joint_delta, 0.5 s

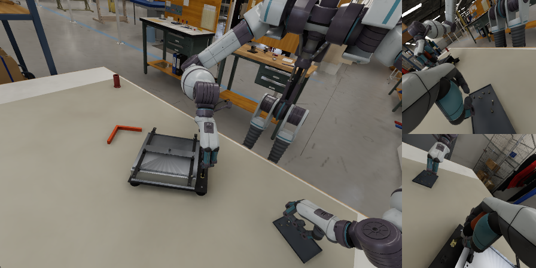R joints 37 37 -45 108 45 -65 3, 607 -78 134, 0 -1 -100, 71 71 0, 22, tips 21 34 153, 34 77 154, 10 74 154. L joints 74 54 -101 79 134 -62 -108, 562 290 56, -5 -15 -99, 33 93 -16, 1, tips 24 -43 133, 27 -75 135, 8 -54 93. Torso joints 569. Base. Camera 1074 167 652, -68 -42 -60, -61 78 15

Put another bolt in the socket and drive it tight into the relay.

R497502500504499501501485t505524493i497484494m500496499 L500500500499500500500501t500500500i500500500m500500500 B500500500
